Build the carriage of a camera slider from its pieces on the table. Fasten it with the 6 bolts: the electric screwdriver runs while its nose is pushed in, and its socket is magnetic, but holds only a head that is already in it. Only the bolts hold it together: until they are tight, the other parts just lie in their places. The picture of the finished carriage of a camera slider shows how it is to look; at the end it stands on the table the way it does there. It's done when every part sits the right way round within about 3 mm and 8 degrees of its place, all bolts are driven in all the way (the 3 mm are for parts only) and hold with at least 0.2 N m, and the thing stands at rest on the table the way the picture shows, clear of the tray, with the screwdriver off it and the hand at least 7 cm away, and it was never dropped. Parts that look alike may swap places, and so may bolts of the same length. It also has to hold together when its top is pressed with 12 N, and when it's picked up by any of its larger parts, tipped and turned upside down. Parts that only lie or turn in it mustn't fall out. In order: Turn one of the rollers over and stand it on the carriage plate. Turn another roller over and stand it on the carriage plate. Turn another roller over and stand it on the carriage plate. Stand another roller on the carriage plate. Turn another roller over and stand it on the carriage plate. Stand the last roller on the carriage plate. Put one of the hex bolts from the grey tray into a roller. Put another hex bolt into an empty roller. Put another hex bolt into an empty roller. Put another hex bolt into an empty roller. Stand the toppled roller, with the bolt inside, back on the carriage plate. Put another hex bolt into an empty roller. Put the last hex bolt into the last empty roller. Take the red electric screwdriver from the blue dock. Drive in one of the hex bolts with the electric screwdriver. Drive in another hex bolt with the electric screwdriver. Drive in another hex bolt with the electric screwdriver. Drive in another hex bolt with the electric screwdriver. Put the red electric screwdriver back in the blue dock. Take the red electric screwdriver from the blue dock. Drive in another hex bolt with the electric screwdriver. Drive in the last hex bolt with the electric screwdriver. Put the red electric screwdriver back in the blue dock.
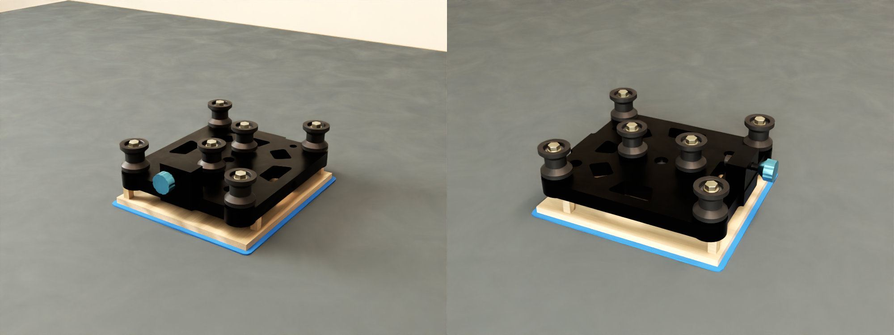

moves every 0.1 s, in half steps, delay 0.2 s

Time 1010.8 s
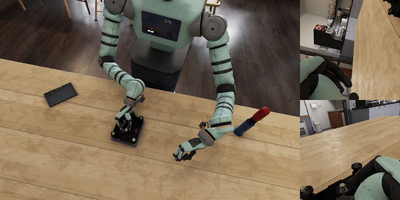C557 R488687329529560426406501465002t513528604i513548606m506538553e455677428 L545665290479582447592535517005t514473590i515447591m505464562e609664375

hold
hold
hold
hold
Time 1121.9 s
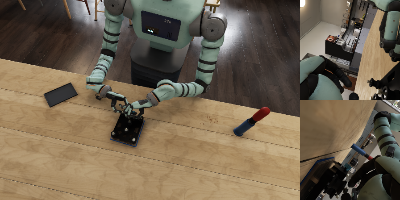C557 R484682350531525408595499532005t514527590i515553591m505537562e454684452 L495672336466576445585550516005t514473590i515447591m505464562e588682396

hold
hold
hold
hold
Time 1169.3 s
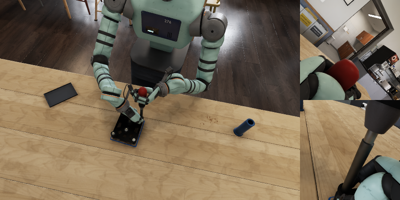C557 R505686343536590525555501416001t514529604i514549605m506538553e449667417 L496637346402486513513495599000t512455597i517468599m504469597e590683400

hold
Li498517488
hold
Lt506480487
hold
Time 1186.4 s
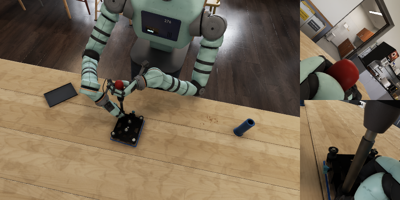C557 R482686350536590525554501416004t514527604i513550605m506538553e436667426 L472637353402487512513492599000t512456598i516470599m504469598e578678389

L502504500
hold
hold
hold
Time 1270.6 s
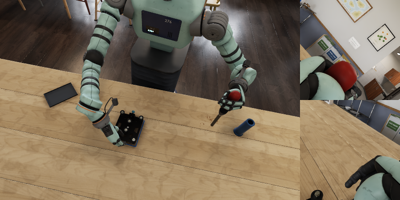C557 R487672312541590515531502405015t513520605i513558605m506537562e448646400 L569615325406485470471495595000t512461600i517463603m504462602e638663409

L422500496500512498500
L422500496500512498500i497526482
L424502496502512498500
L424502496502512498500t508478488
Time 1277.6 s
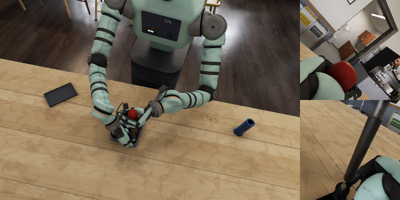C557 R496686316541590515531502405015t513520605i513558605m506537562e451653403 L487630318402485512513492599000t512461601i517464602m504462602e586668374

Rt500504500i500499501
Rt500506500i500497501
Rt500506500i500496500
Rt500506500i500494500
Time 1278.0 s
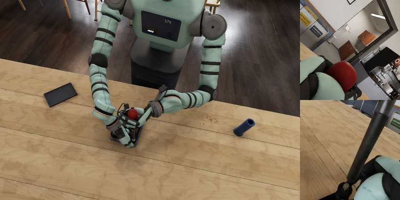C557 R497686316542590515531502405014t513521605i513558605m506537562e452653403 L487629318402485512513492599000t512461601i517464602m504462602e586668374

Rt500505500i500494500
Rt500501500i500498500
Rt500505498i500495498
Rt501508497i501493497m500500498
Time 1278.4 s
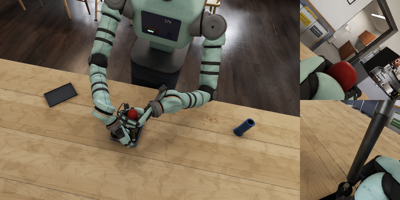C557 R497686316542590515531502405007t513526605i513554606m506537562e452653403 L487629318402485512513492599000t512461601i517464602m504462602e586668374

Rm500500497 Lt511477488
Rt500509498i501493498
R498496504t500508498m500500497
hold
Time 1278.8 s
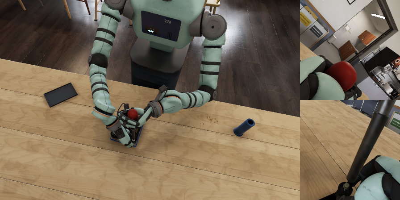C557 R497686316542590515531502405005t513527604i513552605m506537561e452653403 L487629318402485512513492599000t512461601i517464602m504462602e586668374

R500498504m500500498
Rm500500498
R502498504
R502498502 Li497527479
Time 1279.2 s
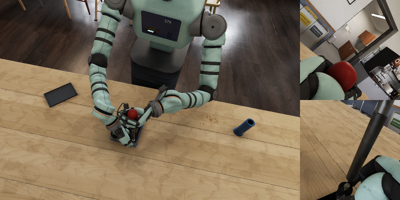C557 R497686316542590515531502405004t513528604i513553605m506537558e451654403 L487629318402485512513492599000t512461601i517464602m504462602e586668374

R500496500
Lt511477487
R502498502
hold
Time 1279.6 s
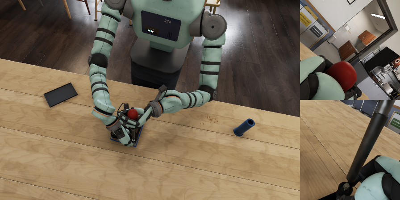C557 R497686316542590515531502405004t513528605i513552605m506537556e452653403 L487629318402485512513492599000t512461601i517463602m504462602e586668374

hold
hold
hold
hold
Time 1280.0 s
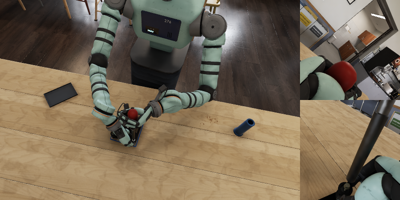C557 R497686316542590515531502405004t513528605i513552605m506537556e452653403 L487629318402485512513492599000t512461601i517464602m504462602e586668374

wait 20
L500498502
L500502502
L500504502
Rt500508498 L502506502
L502506502
L500506502
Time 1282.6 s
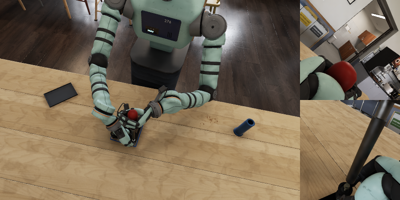C557 R497686316542590515531502405004t513528605i513552605m506537556e452653403 L487630318402485512513492599000t512461601i517464602m504462602e586668374

L500504502
L500502502
L500502502
hold
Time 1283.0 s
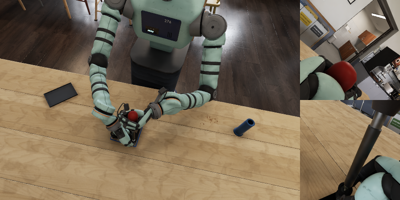C557 R497686316542590515531502405004t513528605i513552605m506537556e452653403 L487633317402485512513492599000t512461601i517464602m504462602e587669375

L502500502
L502500502
L500500502
L500502502
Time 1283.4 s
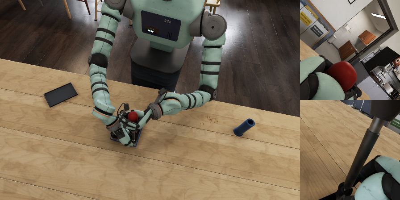C557 R497686316542590515531502405004t513528605i513552605m506537556e452653403 L487634317402485512513492599000t512461601i517464602m504462602e587669375

L500502502
L500504502502500500500
hold
L500500502
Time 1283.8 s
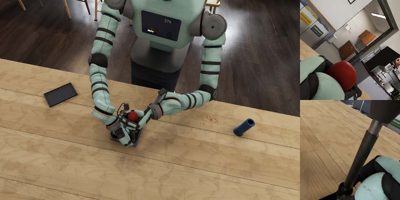C557 R497686316542590515531502405004t513528605i513552605m506537556e452653403 L487634318402486512513492599000t512461601i517464602m504462602e587669375

L500502502
hold
L502502502
hold
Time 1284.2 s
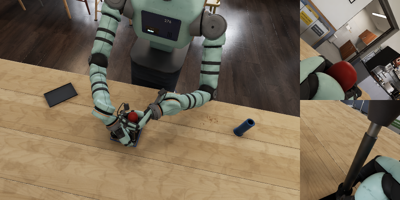C557 R497686316542590515531501405004t513528605i513552605m506537556e452653403 L487635318402486512513491599000t512461601i517464602m504462602e587669375

L500502502
hold
L500502502
hold
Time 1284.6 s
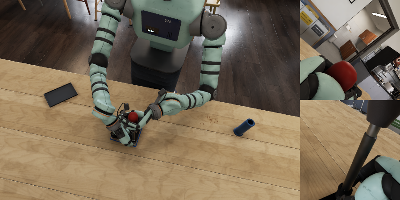C557 R497686316542590515531501405004t512528605i513552605m506537556e452653403 L488635318402486512513491599000t512461601i517463602m504462602e587669376

L500502502
hold
Rt500510497i501493498 L500502500
Ri501492498m500500499
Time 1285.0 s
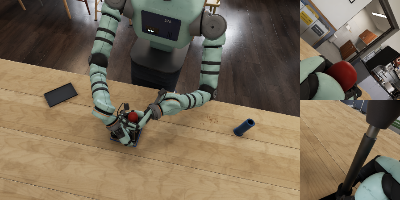C557 R497686316542590515531501405004t512528605i513552605m506537556e452653403 L487635318402486512513491599000t512461601i517464602m504462602e587669376

Rt501512496i502491497m500500498 L502502502
hold
Rm500501498 L500502502
hold
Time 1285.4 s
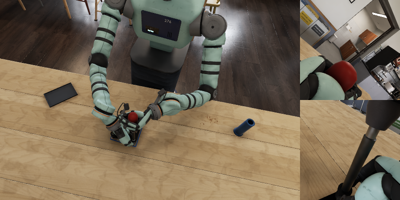C557 R497686316542590515531501405003t512528605i513551605m506537556e452653403 L487635318402486512513491599000t512461601i517464602m504462602e587669376

L500502500
L500504500
hold
Rt502511497
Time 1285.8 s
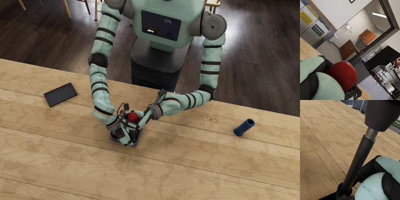C557 R497686316542590515531501405003t512528604i514551605m506538553e452653403 L487636318402486512513491599000t512461601i517464602m504462602e587669376

Ri500492498 L500502502
hold
hold
L502502502
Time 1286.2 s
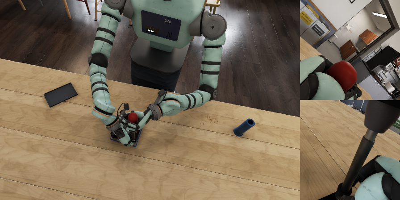C557 R497686316542590515531501405004t512528604i514551605m506538553e452653403 L487636318402486512513491599000t512461601i517464602m504462602e587669376

hold
L500504502
hold
hold
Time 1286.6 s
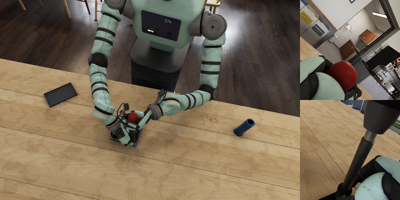C557 R497686316542590515531501405004t512528605i513551605m506538553e452653403 L487636318402486512513491599000t512461601i517464602m504462602e587670376

hold
hold
L500504502
hold
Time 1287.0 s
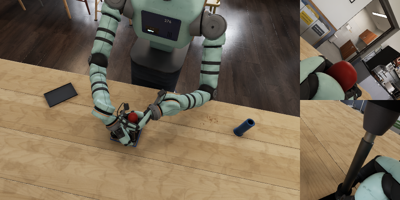C557 R497686316542590515531501405003t512528605i513551605m506538553e452653403 L487637318402486512513491599000t512461601i517464602m504462602e587670376

hold
Rt502511496
hold
L502502502
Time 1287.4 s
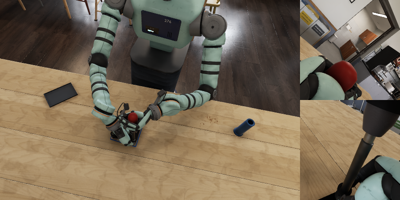C557 R497686316542590515531501405003t512528605i513551605m506538553e452653403 L487637318402486512513491599000t512461601i517464602m504462602e587670376

Lt511481489i498521482m500503498
Li498521483
hold
hold
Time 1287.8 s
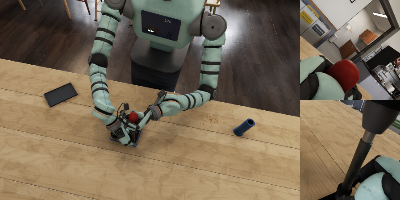C557 R497686316542590515531501405004t513528604i513550605m506538553e452653403 L487637318402486512513491599000t512458599i516469600m504467599e588670377

hold
L500500500
hold
hold
hold
hold
hold
hold
hold
hold
hold
hold
hold
hold
hold
Rt502512497
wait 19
Rt503512496
hold
Rt502509497i501494498 Li498521484
Rt500503499i500498499 L500496502
R502498502t500499500i500501500 L500494502i498520484
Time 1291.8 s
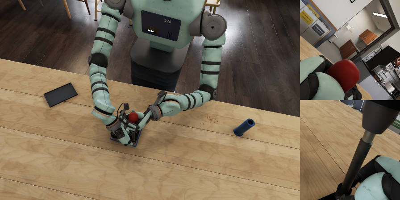C557 R497686316542590515531501405003t513528605i513551605m506538553e452653403 L487637318402486512513491599000t512458599i516469600m504467599e588670376

R500496502t500499500i500501500 L500490502i498521483
R496492502t500498500i500502500 L500486502
R490484499t500498500i500503500 L502478504
R486474499t500494500i500506500m500500501 L500474506
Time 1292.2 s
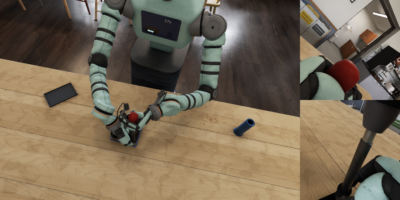C557 R497686316542590515531502405006t513526605i513552605m506538553e452653403 L487637318402486512513491599000t512458599i517469600m504467599e587670376

R480470500m500499504 L496476506
R472470502m500498506 L490480505
R462474503t500499500m499499506 L479484508
R455480508m499500505 L467486511
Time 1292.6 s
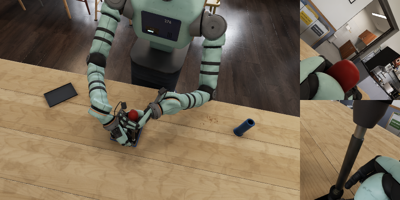C557 R494682315541590515531501405013t513521605i513557605m506538555e450652402 L487633318402485512513491599000t512458599i517469600m504467599e586669376

R447488514m500500502 L453490516
R440494519m500500502 L444494520e450498502
R440496519 L440496521
R442496518498500500500 L442496520e456488497
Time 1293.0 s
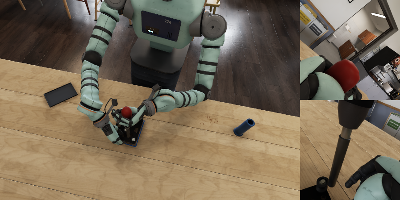C557 R484678316541590515531501405014t513520605i513558605m505536561e444650404 L480631320402485512513491599000t512458599i516469600m504467599e578669376

R453496516 L453496516
R465496513 L465494513
R477496510 L479496508
R487496507 L490496505
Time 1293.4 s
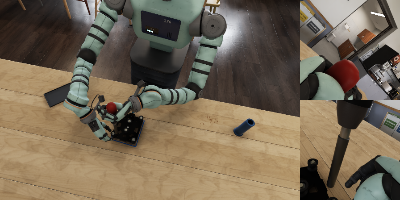C557 R471678320542590514531500405014t513520605i513558605m505536562e437651408 L468631323402485512513491599000t512458599i517469600m504467599e569668377

hold
hold
hold
hold
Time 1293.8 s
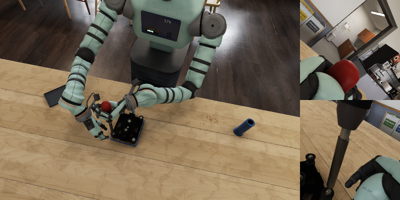C557 R468678321542590514531500405014t513520605i513558605m505536562e435651409 L464631324402485512513491599000t512458599i516469600m504467599e565668378

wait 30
R502498502
R506504502
R512512505
R519522510
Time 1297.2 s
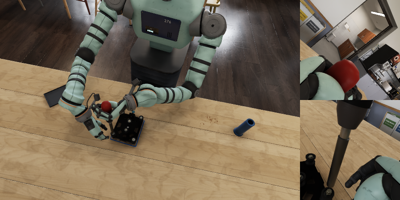C557 R468678321542590514531501405014t513520605i513558605m505536562e436651409 L464631324402485512513491599000t512458599i516469600m504467599e565668378

R523528510
R519524508
R517516507
R511508507
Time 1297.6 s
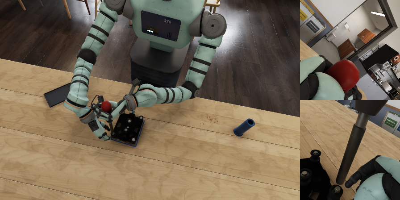C557 R471683322542590514531501405014t513520605i513558605m505536562e437654410 L464631324402485512513491599000t512458599i516469600m504467599e565668378

R506502504
hold
R502498502
Rt500505500i500497501
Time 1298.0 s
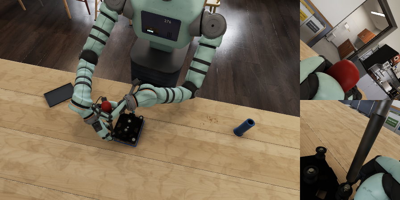C557 R474686323542590514531501405014t513520605i513558605m505536562e438656411 L464631324402485512513491599000t512458599i516469600m504467599e565668378

Rt500506500
Rt500506500i500495500
Rt500506500i500493500
Rt500500499i500493500
R502496502t500504499i500496499
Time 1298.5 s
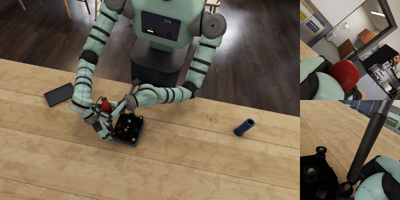C557 R474686323542590514531501405008t513525605i513555606m505536562e438656411 L464631324402485512513491599000t512458599i516469600m504467599e565668378

Rt500508497i501493497m500500499
Rt501510497m500500497
Rt501510498i501493498
Rm500500497
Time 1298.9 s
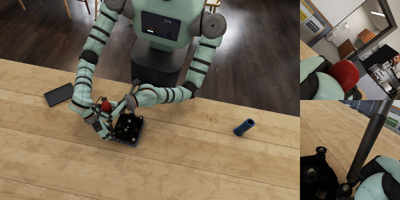C557 R474686323542590514531501405006t513526605i513552606m505536562e438656411 L464631324402485512513491599000t512458599i516469600m504467599e565668378

R500496504t500508498m500500497
hold
Rm500500498
R504498504
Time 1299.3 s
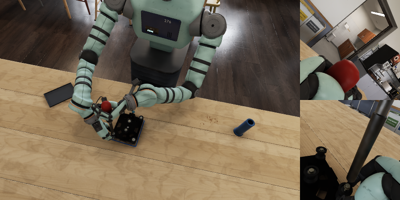C557 R474686323542590514531501405004t513527605i513552606m505537559e438656411 L464631324402485512513491599000t512458599i516469600m504467599e565668378

hold
R502498500
hold
hold
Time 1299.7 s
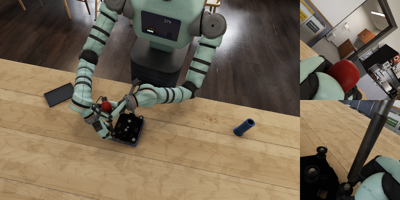C557 R474686323542590514531501405004t513528604i513552606m505537556e438656412 L464631324402485512513491599000t512458599i516469600m504467599e565668378

hold
R504498502
hold
R502498502
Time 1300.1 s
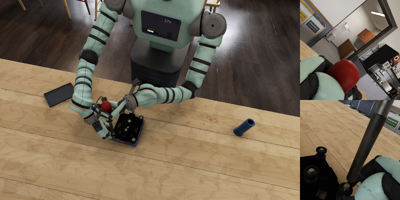C557 R474686323542590514531501405004t513527604i513552606m505537556e438656411 L464631324402485512513491599000t512458599i516469600m504467599e565668378

hold
hold
hold
hold
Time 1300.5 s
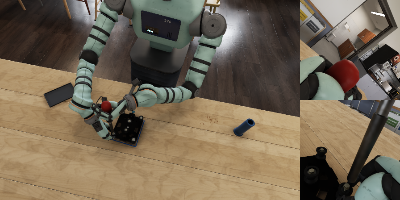C557 R474686323542590514531501405004t513527604i513552606m505537556e438656411 L464631324402485512513491599000t512458599i516469600m504467599e565668378

hold
hold
hold
hold
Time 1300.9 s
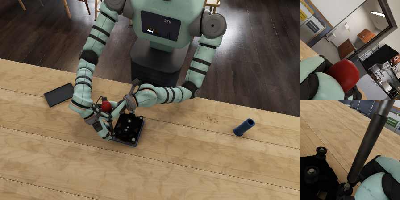C557 R474686323542590514531501405004t513527604i513552606m505537556e438656411 L464631324402485512513491599000t512458599i516469600m504467599e565668378

hold
hold
hold
hold
hold
hold
Rt501507498
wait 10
L502498502
L502502504
L502506504
L502506502
L502506502
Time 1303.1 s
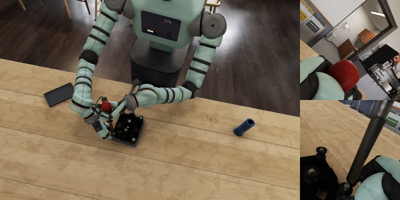C557 R474686323542590514531501405004t513527604i513552606m505537556e438656411 L464631324402485512513491599000t512458599i516469600m504467599e566668378

L502504502
L502502502
L502502502
Rt500507498 L502502502
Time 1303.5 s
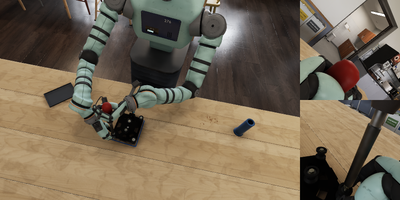C557 R474686323542590514531501405004t513527604i513552606m505537556e438656411 L464633324402485512513491599000t512458599i516469600m504467599e566669379

L502500504
L502500504
L502500502
hold
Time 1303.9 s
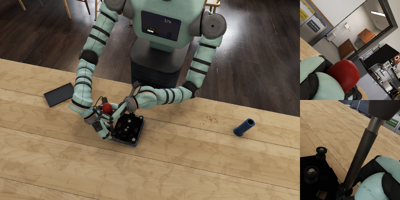C557 R474686323542590514531501405004t513527604i513552606m505537556e438656411 L465634325402485512513491599000t512458599i516469600m504467599e566669379

L500502500
Ri501492497 L500504500
L500504502i498520484
hold
